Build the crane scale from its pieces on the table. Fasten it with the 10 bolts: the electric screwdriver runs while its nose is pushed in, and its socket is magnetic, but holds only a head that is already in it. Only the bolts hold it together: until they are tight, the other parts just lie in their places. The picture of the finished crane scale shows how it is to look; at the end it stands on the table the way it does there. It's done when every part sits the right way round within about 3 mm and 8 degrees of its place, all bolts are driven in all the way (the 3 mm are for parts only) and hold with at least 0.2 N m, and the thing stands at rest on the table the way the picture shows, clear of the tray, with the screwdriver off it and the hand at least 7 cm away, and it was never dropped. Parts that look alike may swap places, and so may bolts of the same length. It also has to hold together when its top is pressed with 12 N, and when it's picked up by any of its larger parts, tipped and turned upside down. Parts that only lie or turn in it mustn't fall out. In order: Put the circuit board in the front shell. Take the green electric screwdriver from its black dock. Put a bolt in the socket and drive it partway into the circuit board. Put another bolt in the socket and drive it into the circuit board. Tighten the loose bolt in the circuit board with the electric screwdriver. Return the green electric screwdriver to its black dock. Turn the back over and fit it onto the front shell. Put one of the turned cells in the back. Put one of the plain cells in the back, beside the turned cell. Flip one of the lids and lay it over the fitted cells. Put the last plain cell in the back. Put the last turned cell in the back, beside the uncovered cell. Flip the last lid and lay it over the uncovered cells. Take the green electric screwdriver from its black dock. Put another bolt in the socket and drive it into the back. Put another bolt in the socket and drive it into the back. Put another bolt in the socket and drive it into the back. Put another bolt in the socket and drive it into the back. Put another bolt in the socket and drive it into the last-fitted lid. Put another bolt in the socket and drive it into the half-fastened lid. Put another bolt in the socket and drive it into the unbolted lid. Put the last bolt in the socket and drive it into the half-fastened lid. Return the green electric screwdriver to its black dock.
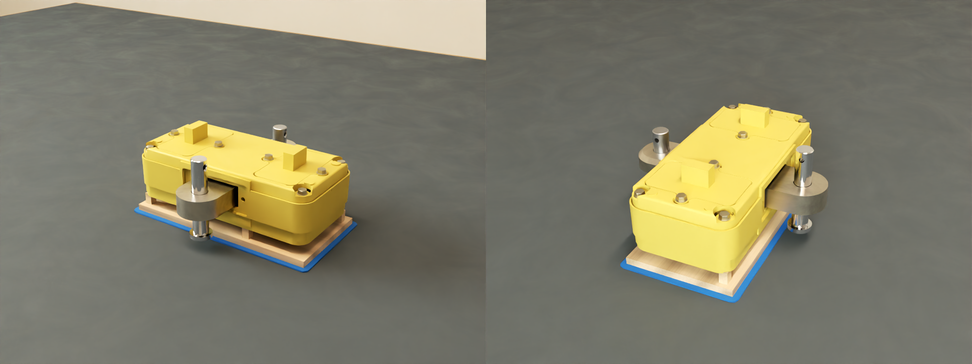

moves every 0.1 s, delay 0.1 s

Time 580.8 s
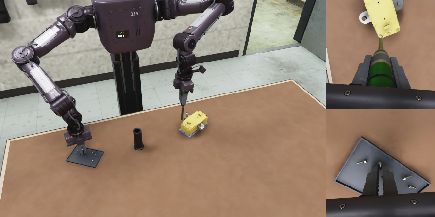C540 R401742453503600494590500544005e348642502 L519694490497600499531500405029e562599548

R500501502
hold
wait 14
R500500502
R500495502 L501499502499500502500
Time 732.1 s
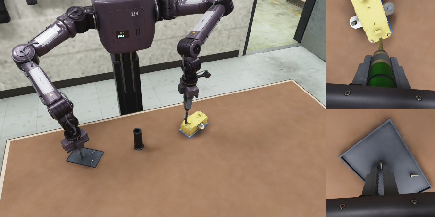C540 R400742447505600495571500571008e351638498 L524696485497600500531500405029e560599545

L500489502
R500501502500501501500
hold
R500501502500500500500
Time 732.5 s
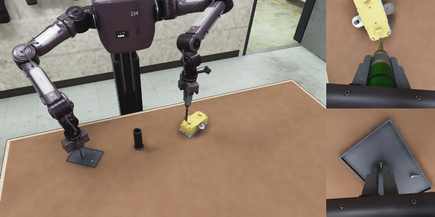C540 R400742447505600495571500570008e351638498 L524692485497600500531500405029e560597547

R500501502500500500492 L500499501
hold
hold
hold
hold
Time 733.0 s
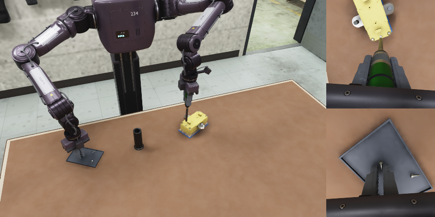C540 R400742447505600495571500570004e351638498 L524692485497600500531500405029e560597547

hold
hold
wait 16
R500500501
R500494501 L500499502499500503500
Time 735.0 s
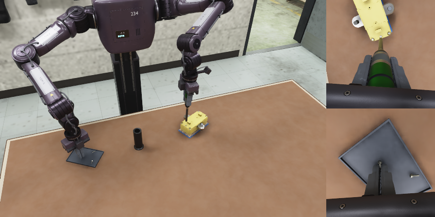C540 R400742447505600495571500570002e351638498 L524692485497600500531500405029e560597547

R501487501500499500500 L501499504498500506500
R504480503500496500500 L502498506497500509500
R507478506499490500500 L502498507496500511500
R514482510499480500500 L502498508496500511500
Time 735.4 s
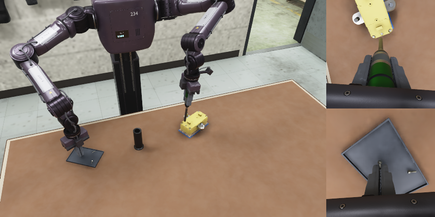C540 R401738447505600495570500572002e350636498 L524692486489599497531501405029e564599551

R521489513499471499500 L501498507496500511500
R525493514498465499500 L501498506496500511500e511507520
R526495515498463500500 L501498507497500511500
R527495516498463500500e511497491 L500498508497500512500
